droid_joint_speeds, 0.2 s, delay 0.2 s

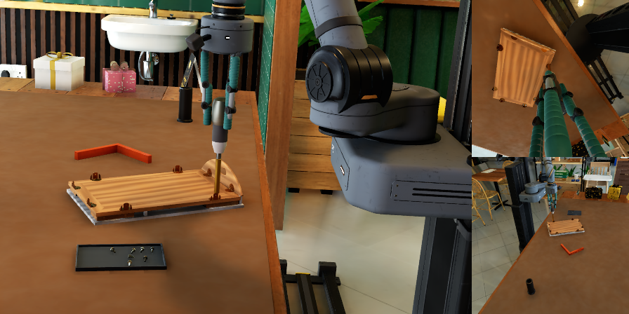R joints -48 107 25 98 -18 65 11, 360 -204 191, 1 -2 -100, -100 -4 -1, 37. Torso joints 719. Base. Camera 337 1227 528, -1 -96 -28, -100 -1 6

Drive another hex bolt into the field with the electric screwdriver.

[0.00, 0.01, 0.04, 0.01, 0.02, -0.05, 0.00, 0.85, 0.000, 0.000, 0.000, 0.00]
